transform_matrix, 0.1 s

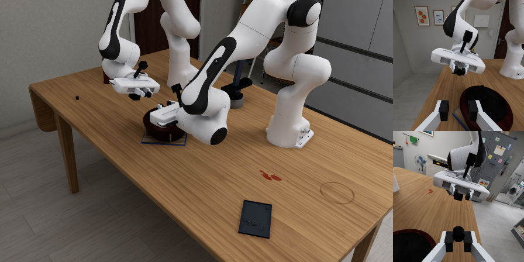R 528 12 224, -1 99 -13, 95 5 29, 14. L 530 139 229, 1 -100 -1, -100 -1 0, 27. Camera 1236 1090 859, -57 -63 -53, -75 66 3
right matrix: -0.297 0.955 -0.008 0.528 0.124 0.047 0.991 0.012 0.947 0.293 -0.132 0.224; gripper: 0.014
left matrix: -0.001 -1.000 0.005 0.530 -0.011 -0.005 -1.000 0.139 1.000 -0.001 -0.011 0.229; gripper: 0.027

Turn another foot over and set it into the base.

right matrix: -0.592 0.806 -0.006 0.526 0.216 0.166 0.962 0.005 0.776 0.568 -0.273 0.218; gripper: 0.010
left matrix: 0.000 -1.000 0.001 0.530 -0.010 -0.001 -1.000 0.184 1.000 0.000 -0.010 0.229
